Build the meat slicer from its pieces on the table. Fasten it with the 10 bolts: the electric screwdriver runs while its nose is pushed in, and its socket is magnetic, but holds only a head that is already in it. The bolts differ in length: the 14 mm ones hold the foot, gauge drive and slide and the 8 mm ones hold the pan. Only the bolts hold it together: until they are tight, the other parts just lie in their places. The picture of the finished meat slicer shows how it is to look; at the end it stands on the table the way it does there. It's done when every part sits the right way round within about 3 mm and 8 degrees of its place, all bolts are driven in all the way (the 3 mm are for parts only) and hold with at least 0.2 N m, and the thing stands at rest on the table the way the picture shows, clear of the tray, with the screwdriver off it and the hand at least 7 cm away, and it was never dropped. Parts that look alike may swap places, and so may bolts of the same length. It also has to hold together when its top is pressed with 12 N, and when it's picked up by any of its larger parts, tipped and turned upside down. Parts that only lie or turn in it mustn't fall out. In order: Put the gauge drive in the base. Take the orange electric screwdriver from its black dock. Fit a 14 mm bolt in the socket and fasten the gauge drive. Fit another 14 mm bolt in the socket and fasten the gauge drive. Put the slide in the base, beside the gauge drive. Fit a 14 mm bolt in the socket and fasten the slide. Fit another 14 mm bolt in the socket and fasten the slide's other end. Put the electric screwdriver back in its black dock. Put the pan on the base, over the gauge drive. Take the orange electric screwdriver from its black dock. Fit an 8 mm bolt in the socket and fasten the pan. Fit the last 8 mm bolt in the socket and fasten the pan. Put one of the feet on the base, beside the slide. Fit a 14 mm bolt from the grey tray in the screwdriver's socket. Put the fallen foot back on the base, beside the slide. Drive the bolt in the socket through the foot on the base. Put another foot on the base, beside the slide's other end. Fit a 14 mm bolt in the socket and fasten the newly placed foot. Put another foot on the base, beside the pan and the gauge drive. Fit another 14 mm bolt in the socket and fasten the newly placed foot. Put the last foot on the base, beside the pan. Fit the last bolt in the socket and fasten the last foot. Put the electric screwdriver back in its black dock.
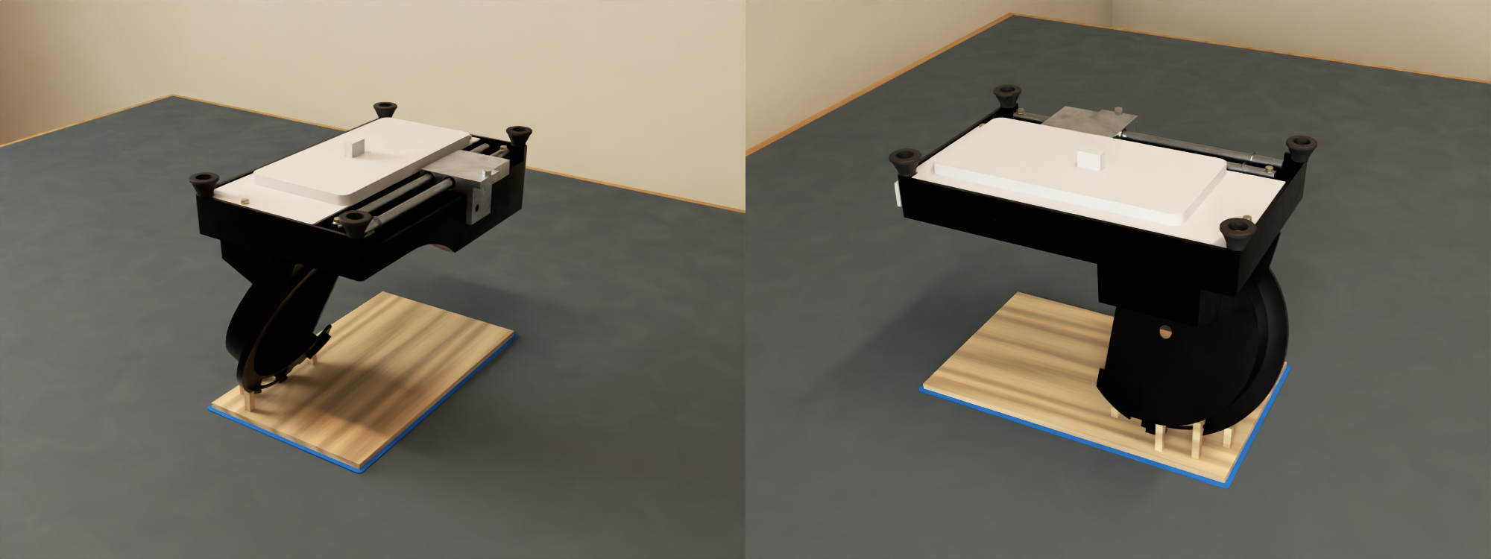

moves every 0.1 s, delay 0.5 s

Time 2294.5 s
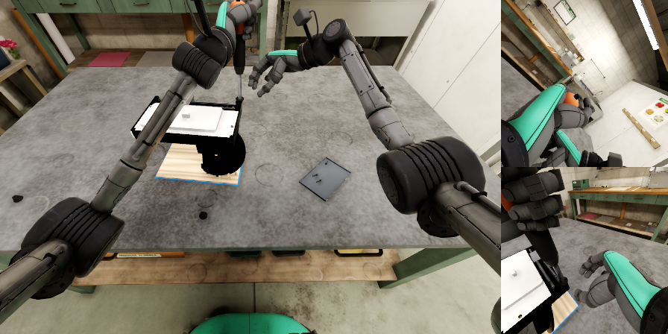C551 R506577383439575475460498592031t515524624i524569625m506570626r490540566l479539559e562560293 L509532383589493545546510412000t536436603i520464570m506465570r491468563l478468559e434580280

hold
Lr500487492
hold
Li502491485
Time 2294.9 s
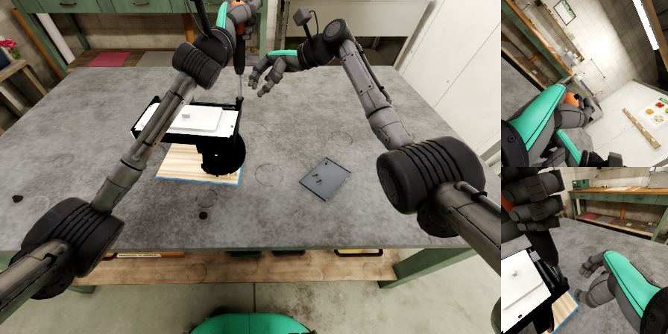C551 R506577383439575475460498592031t515524624i524569625m506570626r490540566l479539559e562560293 L509532383589493545546510412000t536436603i520464570m506465570r491468563l478468559e434580280

L499506501
hold
hold
hold
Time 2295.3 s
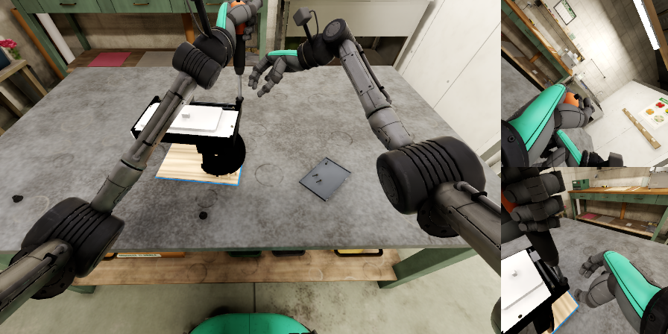C551 R506577383439575475460498592031t515524624i524569625m506570626r490540566l479539559e562560293 L509532383589493545546510412000t536436603i520464570m506465570r491468563l478468559e434580280

hold
hold
hold
Lr500487491
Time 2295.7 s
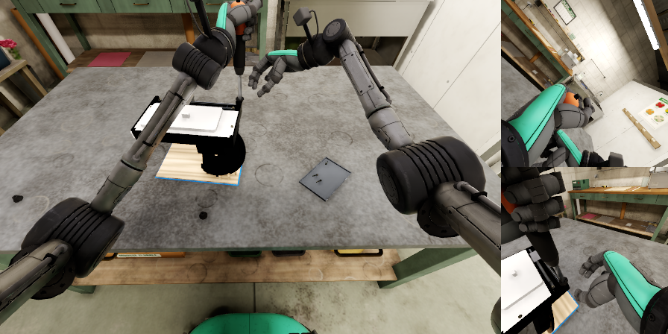C551 R506577383439575475460498592031t515524624i524569625m506570626r490540566l479539559e562560293 L509532383589493545546510412000t536437603i520464570m506465570r491468564l478468559e434580280

hold
hold
Li501491485
Lr500488490e601529466
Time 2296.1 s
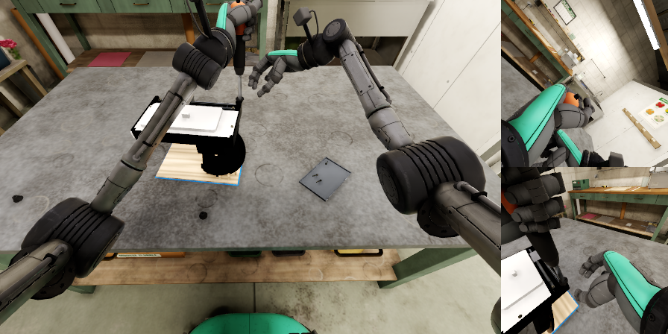C551 R506577383439575475460498592031t515524624i524569625m506570626r490540566l479539559e562560293 L509532383589493545546510412000t536437603i520464570m506465570r491468564l478468559e434580280

L499505501
R501500500500500501500 Lm500493487l500491489
hold
L498504501
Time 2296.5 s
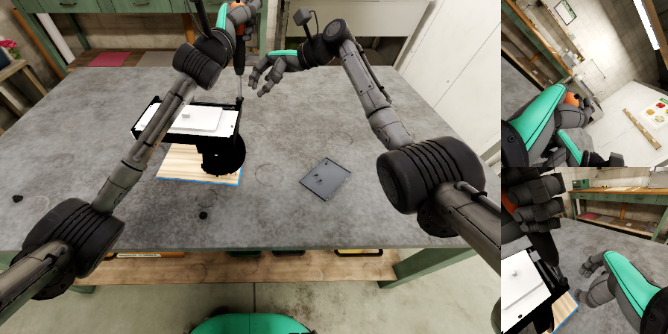C551 R506577383439575475460498592031t515524624i524569625m506570626r490540566l479539559e562560293 L509532383589493546546510412000t536437603i520464570m506465570r491468564l478468560e435580279

Lm500493486
L499505501
hold
L500506501
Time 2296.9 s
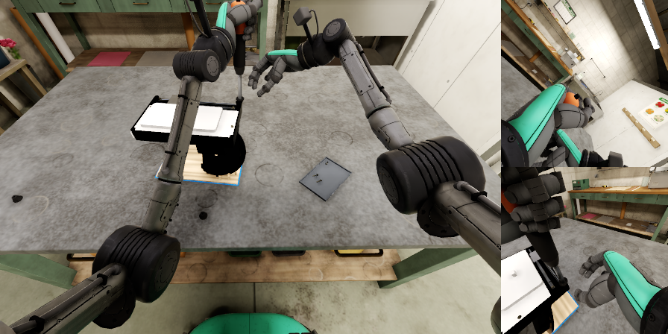C551 R506576383438575475460498592031t515524624i524569625m506570626r490540566l479539559e562560293 L509532383589493545546510412000t536437603i520464570m506465570r491468564l478468560e458587272

L499506501
hold
Lm499493486
Li502490486
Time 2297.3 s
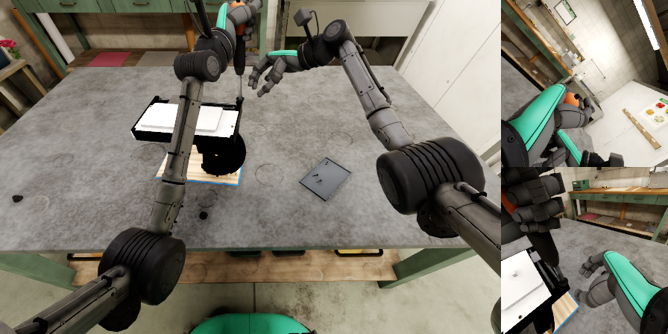C551 R506577383438575475460498592031t515524624i524569625m506570626r490540566l479539559e562560293 L509532383589493546546510412000t536437603i520464570m506465570r491468564l478468560e460587271

Ll499491488
hold
hold
hold
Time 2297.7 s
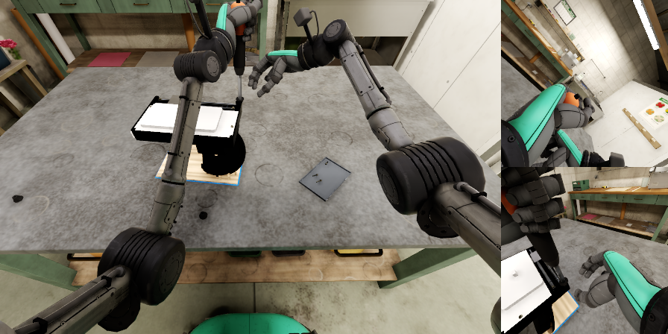C551 R506577383438575475460498592031t515524624i524569625m506570626r490540566l479539559e562560293 L509532383589493546546510412000t536437603i520464570m506465570r491468564l478468560e460587271

hold
Li501490487l500491488
Lm500493486r499488490
hold
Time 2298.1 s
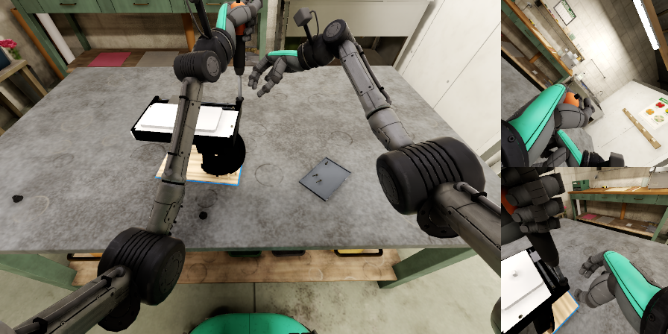C551 R506577383438574475460498592031t515524624i524569625m506570626r490540566l479539559e562560293 L509532383589493546546510412000t536437603i520464570m505465570r491468564l478468559e460587271

hold
Lm500492487e519501492
hold
hold
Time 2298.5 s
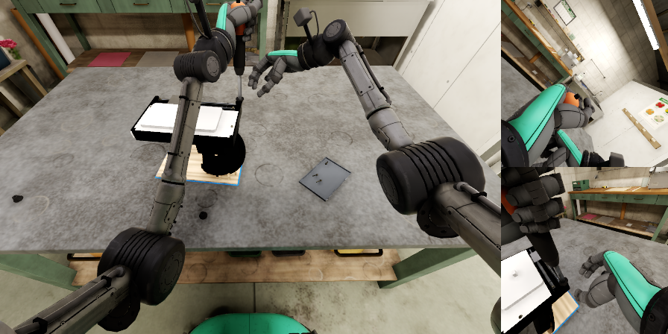C551 R506577383438574475460498592031t515524624i524569625m506570626r490540566l479539559e562560293 L509532383589493546546510412000t536437603i520464570m505465570r491468564l478468559e460587271

hold
Ll500490489
Lr500487491
hold
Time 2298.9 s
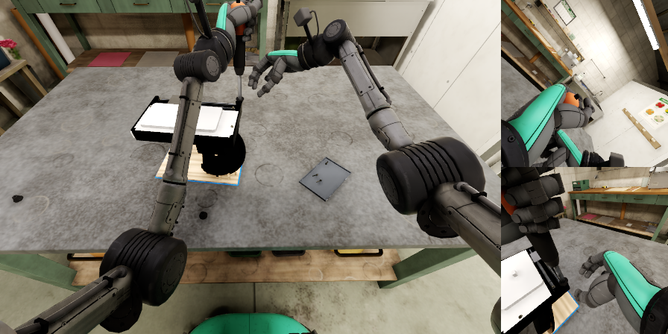C551 R506577383438575475460498592031t515524624i524569625m506570626r490540566l479539559e562560293 L509532383589492546546510412000t536437603i520464570m505465569r491469563l478468559e463586271

hold
hold
Lm500492488l500490490
L499504501e497502499
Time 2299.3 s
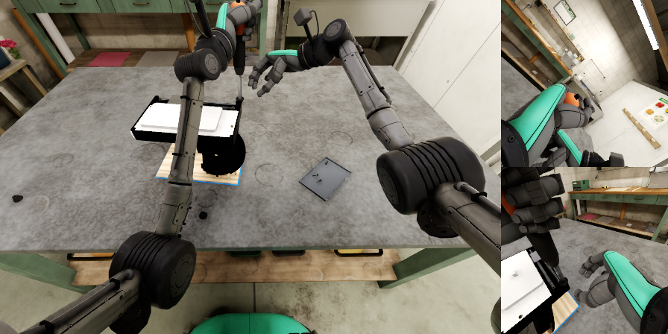C551 R506576383438575475460498592031t515524624i524569625m506570626r490540566l479539559e562560293 L509532383589493546546510412000t536437603i520464570m506465569r491469563l478468559e464586270

L499501501
L498496501r500487491e495499502
L498490501l501490489e493497505
L499482501i502490486l501491490e492494509
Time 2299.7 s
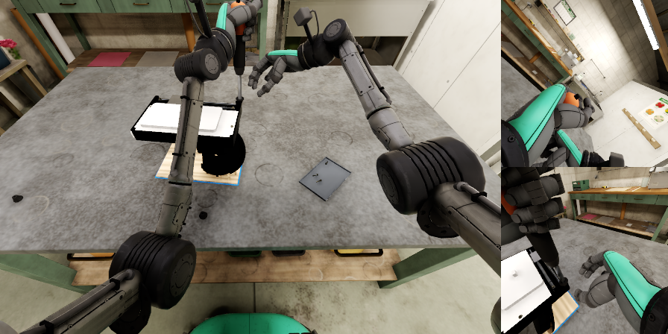C551 R506576383438574475460498592031t515524624i524569625m506570626r490540566l479539559e562560293 L509532383589493545546510412000t536437603i520464570m506465569r491468563l478468559e464586270

L499474499e492491512
L500479498m500492488e493492510
L500487499
Le497498503
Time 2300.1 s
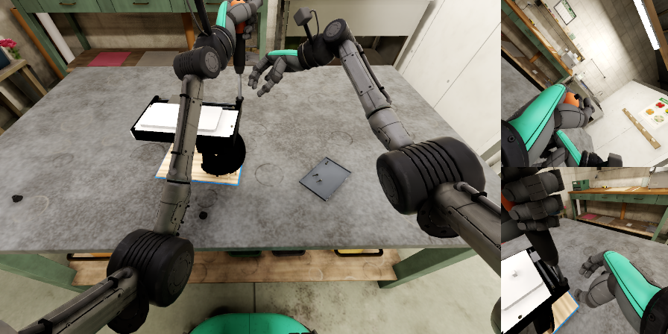C551 R506577383438574475460498592031t515524624i524569625m506570626r490540566l479539559e562560292 L509531383589493545546509412000t536437603i520464570m506465570r491468563l478468559e463586271

hold
Lr500487492
hold
hold
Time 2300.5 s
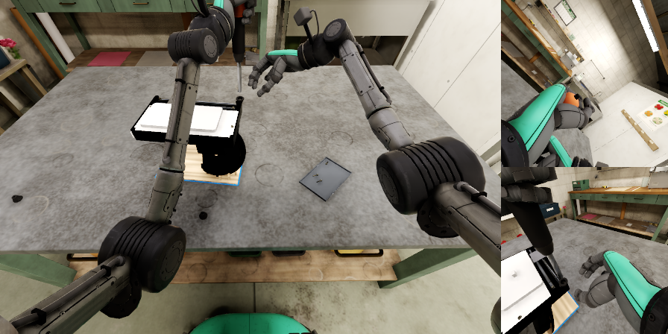C551 R506577383438574475460498592031t515524624i524569625m506570626r490540566l479539559e562560292 L509524383589492546546509412000t536437603i520464570m506465570r491468563l478468559e460583275

Ll500492490
hold
hold
Lr500487491
hold
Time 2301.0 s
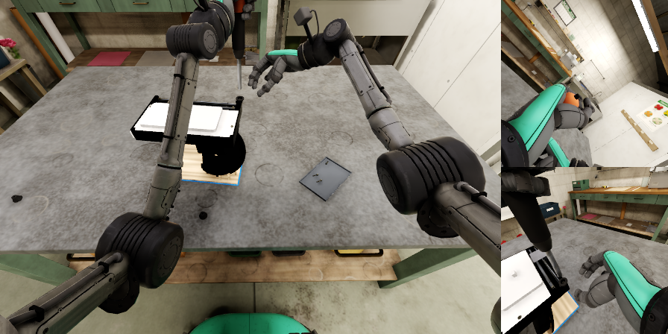C551 R506577382438574475460498592031t515524624i524569625m506570626r490540566l479539559e562560292 L509523383589492546546509412000t536437603i520464570m506465570r491468564l478468559e459583276

hold
hold
hold
hold
hold
hold
Lm499492488
hold
Ll500491491
hold
hold
hold
Lm500492487
Li501491485
Ll500492490
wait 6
Li502491485m501492487
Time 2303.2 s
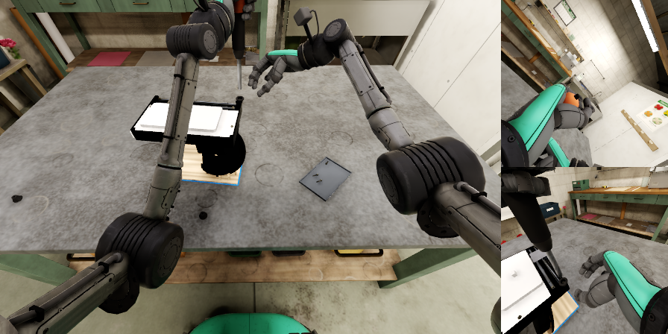C551 R506577382438574475460498592031t515524624i524569625m506570626r490540566l479539559e562560292 L509523383589492546546509412000t536437603i520464570m505465570r491468564l478468559e459583275

Lr500488490
hold
hold
hold
hold
Lm500492487r500487491
hold
hold
hold
hold
hold
Lm499492487l501491490
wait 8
Lm500492488
hold
Ll500492490
hold
Lr500487492
hold
hold
hold
hold
hold
hold
Lr500487491
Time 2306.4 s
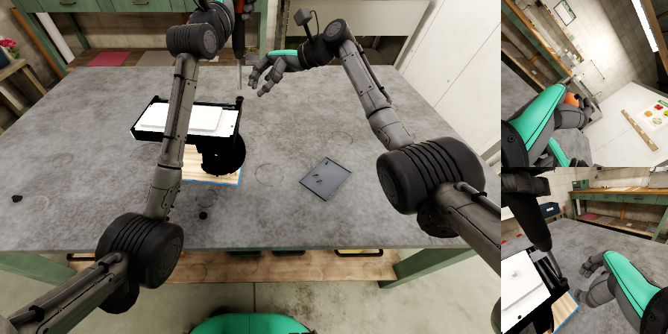C551 R506577382438574475460498592031t515524624i524569625m506570626r490540566l479539559e562560292 L509523383589492546546509412000t536437603i520464570m506465570r491468564l478468559e459583275

Lm501492487
hold
L500498499
hold
hold
hold
Lm500492487
hold
hold
hold
hold
Lm499492488
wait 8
Lm500492487l501491491
hold
hold
Li501491484r499488491
hold
Ll500492490
R501499499
R506497495501500498500
R513495489502501496500
R523493480502502493500 Lr500487491
R531492473503502490500
R537490469504502489500 Lm501492488
R539489468504502488500 Li502491485
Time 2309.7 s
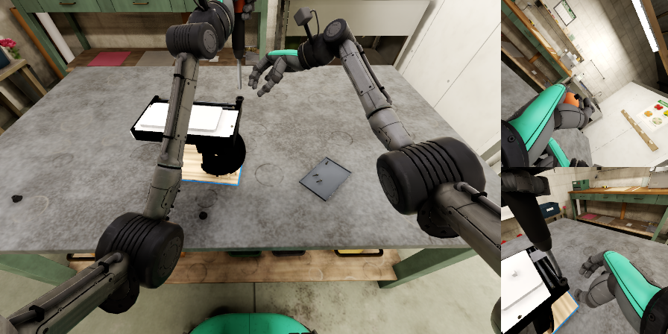C551 R507576382439575475460498592031t515524624i524569625m506570626r490540566l479539559e562560292 L509523383589492546546509412000t536437603i519464570m505465570r490468563l478468559e459582275

R539489467503502488500
R539490466503502488500
R540490466503501488500 Lr500487491
R540489466503501487500e535495478
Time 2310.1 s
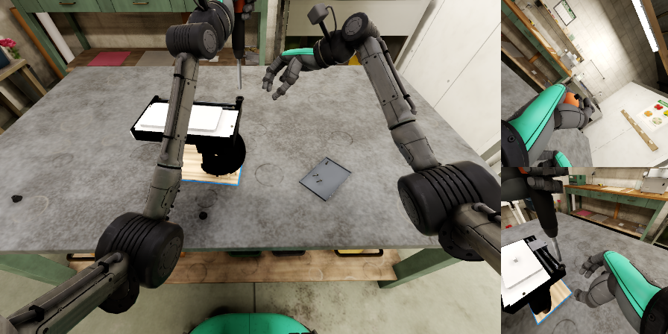C551 R518574373447583480463499593031t515524624i524569625m506570626r490540566l479539559e572567287 L509523383589492546546509412000t536437603i519464570m505465570r491468563l478468559e459583275

R539490468503502487500
R539491470503502488500 Lm500492487
R538491469503502488500
R537490469503502488500
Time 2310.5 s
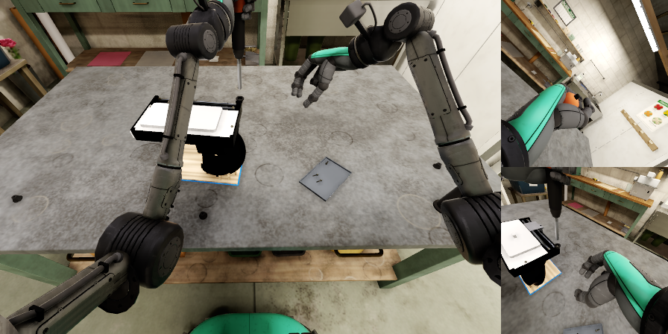C551 R535570359462592487466499594031t515524624i524569625m506570626r490540566l479539559e587571278 L509523383589492546546509412000t536437603i520464570m506465570r491468563l478468559e459582276

R537490469503502488500
R535491471503502489500 Lm499492488
R528492478502501492500
R519494485501501494500
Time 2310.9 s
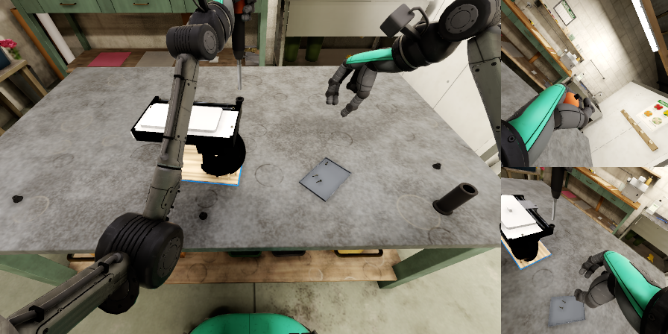C551 R552567346480598494470500595031t515524624i524569625m506570626r490540566l479539559e601570268 L509523383589492546546509412000t536437603i520464570m506465570r491468564l478468559e459583276

R510496493
hold
hold
Lr501487491
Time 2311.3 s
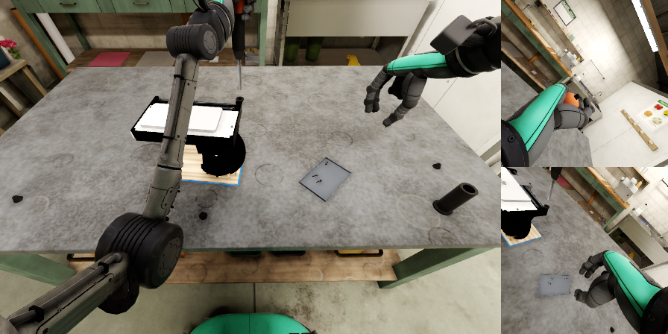C551 R568563334496600500473499596031t515524624i524569625m506570626r490540566l479539559e613566255 L509523383589492546546509412000t536437603i520464570m505465570r491468564l478468559e459583276

Li501490485
Lm500492488
Lr500487491
hold
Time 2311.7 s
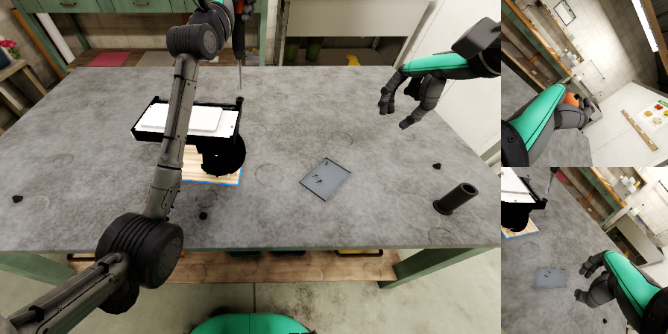C551 R572562331500600500473500596031t515524624i524569625m506570626r490540566l479539559e616564251 L509523383589492546546509412000t536437603i520464570m505465570r491468564l478468559e459583275

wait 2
Li502490485
B500501500
B501506500
Lm501492487 B501513500
B501520500
B502527501
B503535501
B503542500
Lm500492488 B504548500
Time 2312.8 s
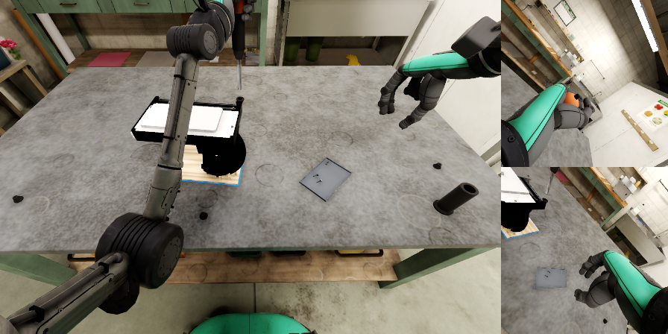C551 R571562331499600500473500596031t515524624i524569625m506570626r490540566l479539559e615564252 L509523383589492546546509412000t536437603i520464570m505465570r491468564l478468559e458583276

Li502490486 B504553500
B505558501
R499499499 Lr499487491 B505562501
B505566501
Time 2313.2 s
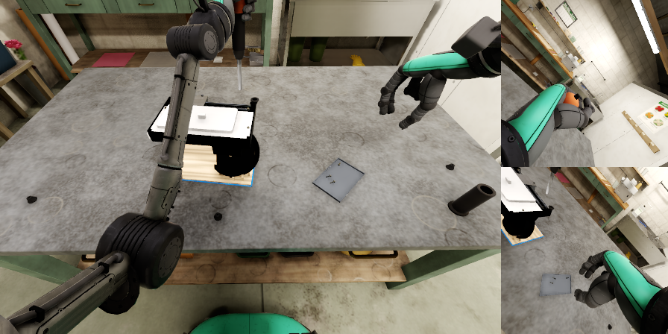C551 R571562331499600500473500596031t515524624i524569625m506570626r490540566l479539559e615564252 L509523383589492546546509412000t536437603i520464570m506465570r491468564l478468559e459583276

Lm499492487 B505569500
B506570500
B506571501
B505572501
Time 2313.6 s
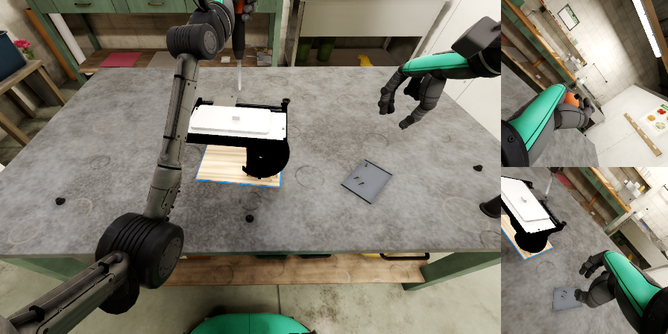C551 R572562331500600500473500596031t515524624i524569625m506570626r490540566l479539559e615564251 L509523383589492546546509412000t536437603i520464570m506465570r491468564l478468559e459583276

B505572501
B506570501
Lr500487491 B506567501
B505564500
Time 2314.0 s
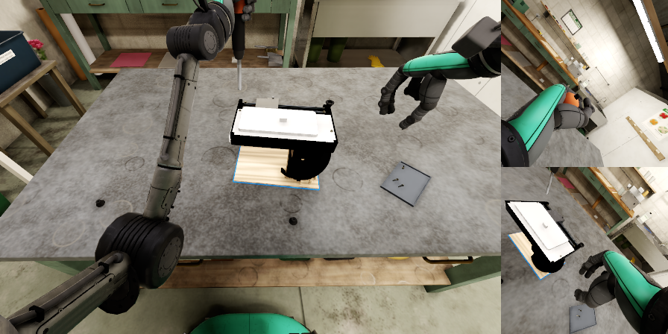C551 R572562331500600500473500596031t515524624i524569625m506570626r490540566l479539559e616564251 L509523383589492546546509412000t536437603i520464570m505465570r491468564l478468559e459583276

B504561500
Lm500492488 B504556501
B504551501
B504545500
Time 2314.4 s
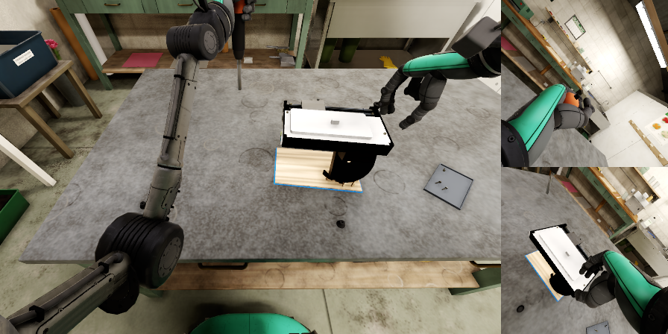C551 R572562331500600500473500596031t515524624i524569625m506570626r490540566l479539559e616564251 L509523383589492546546509412000t536437603i520464570m505465570r491468564l478468559e460583276

Li501491485 B503539500
B503532501
B502524501
B501517500
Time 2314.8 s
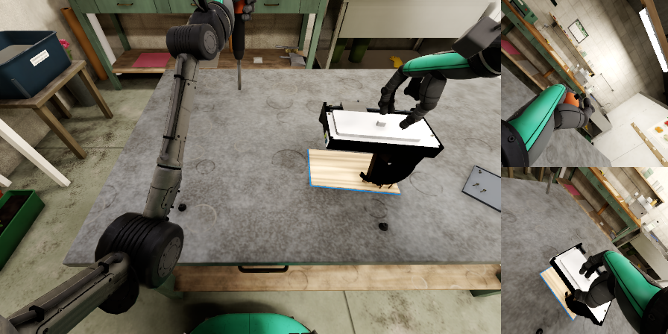C551 R572562331500600500473500596031t515524624i524569625m506570626r490540566l479539559e616564251 L509523383589492546546509412000t536437603i520464570m505465570r491468564l478468559e460583276

B500510500
Lm501492487
hold
hold
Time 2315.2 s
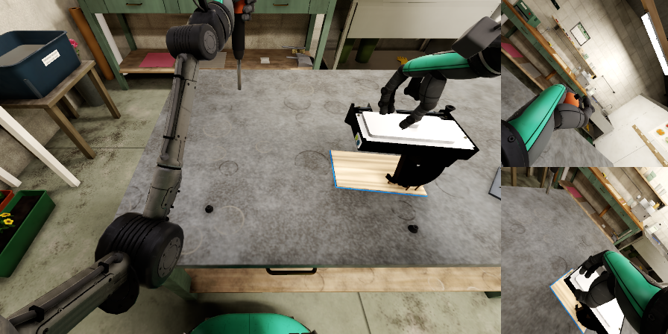C551 R572562331500600500473500596031t515524624i524569625m506570626r490540566l479539559e616564251 L509523383589492546546509412000t536437603i520464570m505465570r491468564l478468559e459583276

hold
Li502491485
hold
Lm500492487
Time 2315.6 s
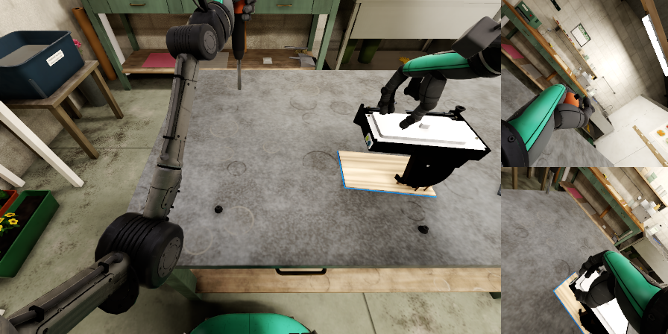C551 R572562331500600500473500596031t515524624i524569625m506570626r490540566l479539559e617564251 L509523383589492546546509412000t536437603i520464570m506465570r491468564l478468559e460583276

hold
hold
hold
hold
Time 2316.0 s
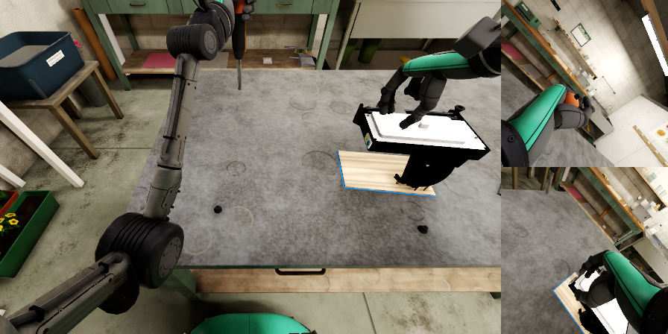C551 R572562331500600500473500596031t515524624i524569625m506570626r490540566l479539559e616564251 L509523383589492546546509412000t536437603i520464570m506465570r491468564l478468559e459583275

hold
Lm499492488
hold
hold
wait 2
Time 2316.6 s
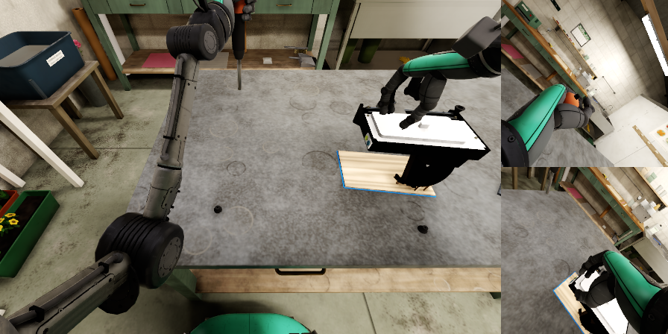C551 R572562331500600500473500596031t515524624i524569625m506570626r490540566l479539559e616564251 L509523383589492546546509412000t536437603i520464570m505465570r491468564l478468559e459583276

Lr501487491
hold
hold
Lm500492487
Lr500487491
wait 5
Ri500501500
Rt500495501i499508502m500495497
Rt500483502i497519503m499482483
Rt500472500i496529500m499474463 Lm501492488
Rt500471498i493525497m500483460
Rt500480497i494516496m501494470 Lr499487491
hold
Rm500499494
Lm500492487l501491491
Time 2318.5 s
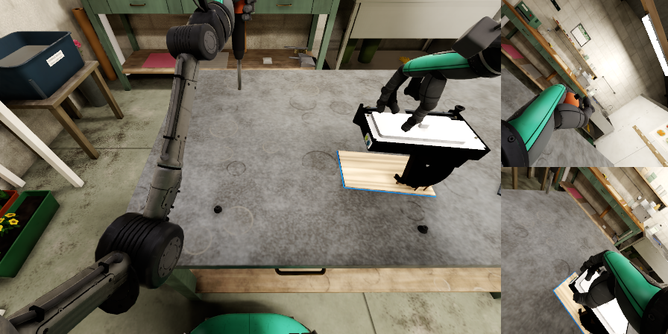C551 R572562331500600500473500596042t515513626i522584628m505556614r490540566l479539559e616564251 L509523383589492546546509412000t536437603i520464570m505465570r491468564l478468559e459583276

hold
hold
hold
hold
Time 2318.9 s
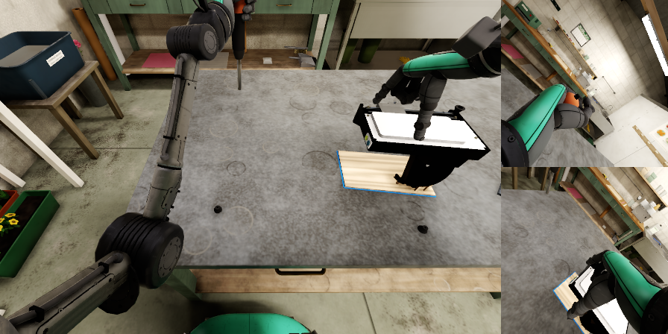C551 R572562331500600500473500596071t515488623i515605624m506544576r490540566l479539559e616564251 L509523383589492546546509412000t536437603i520464570m506465570r491468564l478468559e459583276

Lm499492487
Lr500487491l500492491
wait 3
R498500499t500504501i500496501
R493504499499499502500
R486509499498498504500t500507501i500493501
R476517499497496506500t500506502i500494502m500500499 Lm500492487
R467524498495494507500t500511502i500489502m501500497r500500498l500500499
R462527497494493509500t500520502i500480502r500500497l500500497 Ll500492490
R460527497495493510500t500519501i500482501m500500497 Li501491485
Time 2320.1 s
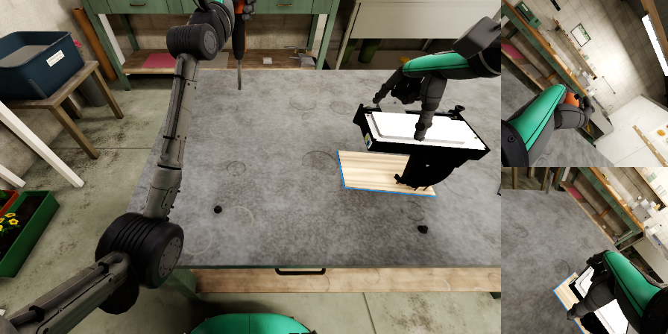C551 R571562331500600500473500596070t515489623i515604624m506543575r490540566l479539559e616564251 L509523383589492546546509412000t536437603i520464570m505465570r491468564l478468560e459583276

R460528497495494510500t501522499i501479499m500500497r500500497l501500497
R460529498494494510500t501513498i501488498m500500497r500500497l501501498
R459528499494493510500t500493498i500508498m500500504r500500502l500500502
R459528498495493510500t499500499i499501499m500501503l500499503
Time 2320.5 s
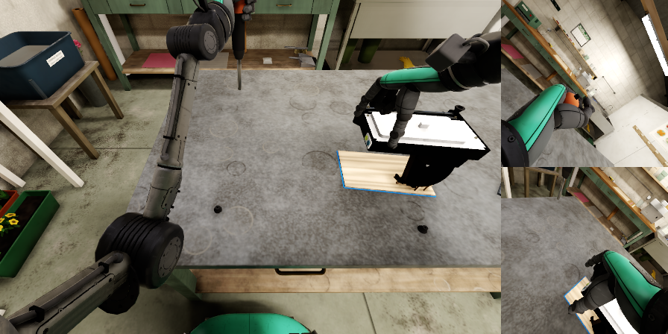C551 R561569331492600495468502595057t515497625i515595627m506543573r490540565l479539559e613568253 L509523383589492546546509412000t536437603i520464570m505465570r491468564l478468560e459583276

R459528497495493510500t499496499i499504499m500500504
R459528496495494510500i499500500r500500502l500500502 Lm501492488
R459528497495494510500t500497500i500503500
R459528497495493510500t500501500i500499500
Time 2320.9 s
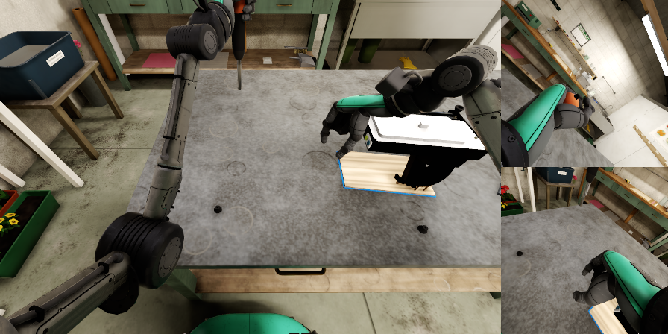C551 R541583330477596483457506590018t516523625i516569626m506543569r491540561l480540555e603579256 L509523383589492546546509412000t536437603i520464570m505465570r491468564l478468559e459583276

R459527496495493510500
R459527496494494510500t500504500i500497500 Li502491485
R460528496494494510500t500504500i500497500
R461529497495494510500t501510498i501490498m500500498r499501498l500500498 Lm500492487
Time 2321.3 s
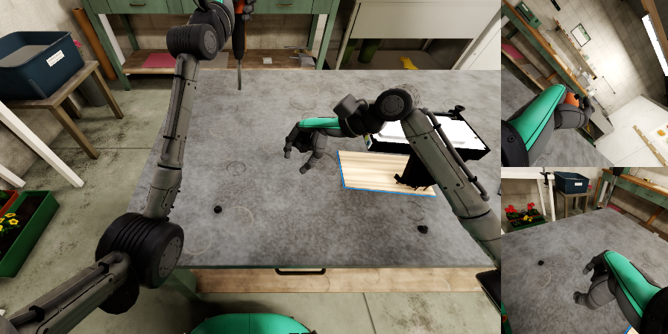C551 R525594328467591474448506585026t515518624i515576625m506543574r491540565l479539559e596584256 L509523383589492546546509412000t536437603i520464570m505465570r491468564l478468559e459583275

R462528498495494509500t501519496i502481496m500500497r500500497l500500497
R465525499496495508500t501517496i502483496m500500497r500500497l501500497
R474519499497496506500t501514497i502487497m500500497r500500497l501501497 Ll501491490
R484512499498498504500t499489503i498511503m500500502r500500502l500500502
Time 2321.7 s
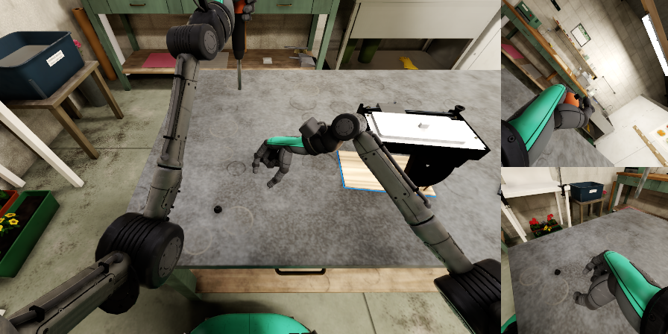C551 R507606327457582462439504579025t515519624i515575625m506543574r491540565l479539559e585591258 L509523383589492546546509412000t536437603i520464570m506465570r491468564l478468559e459583275

R493505499m500500502r500500502l500500502
R498501499500500501500l500499502
Rm500500502r500500502l500500502 Lm499492487
hold
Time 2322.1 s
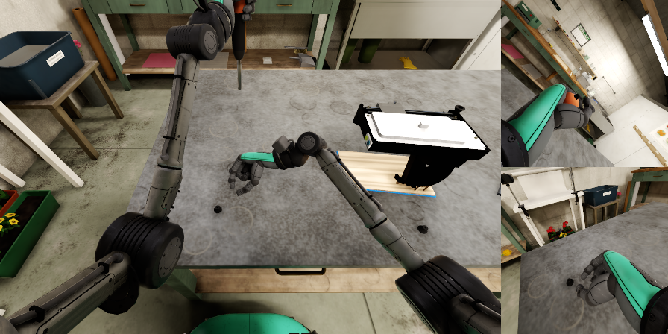C551 R490617326451572452431502573000t516536621i517558622m506543571r490540563l479539557e573594260 L509523383589492546546509412000t536437603i520464570m506465570r491468564l478468559e459583275

hold
hold
hold
hold
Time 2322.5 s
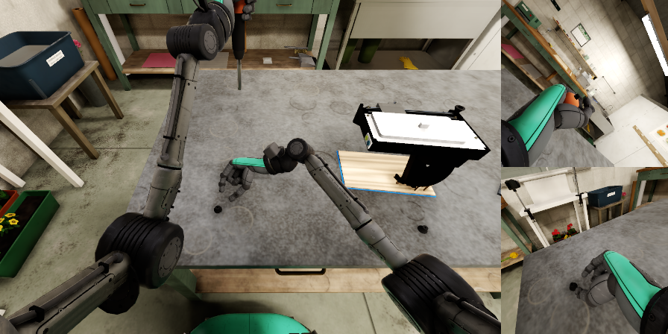C551 R485621325449569449429500571014t515526624i515568625m507543572r490540564l479539558e569595261 L509523383589492546546509412000t536437603i520464570m506465570r491468564l478468559e459583276

hold
Ll500492490
Lm500492488r501487491
hold
hold
Lr500487491
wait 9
Lm501492487
hold
Lr499487491
hold
hold
Lm500492487
hold
R500500499
R497503497501499500500
R494507495501498500500
R490511492500497500500
R488514490500496500500 Lm499492487
R489513491e496501500
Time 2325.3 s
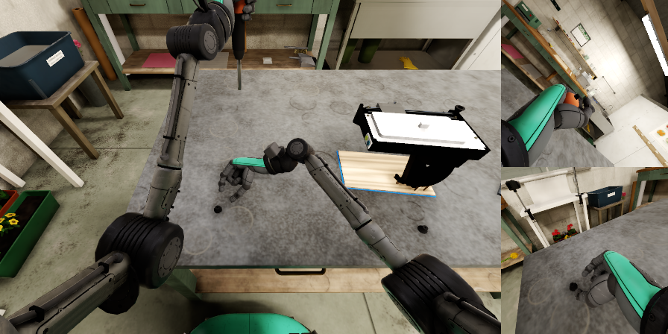C551 R486621325449569449430500571016t515525624i515568625m507543574r490540566l479539560e569595261 L509523383589492546546509412000t536437603i520464570m506465570r491468564l478468559e459583275

R491511493500499500500e502499501 Li501491484
R495507495 Lr500487491
R497504497
hold
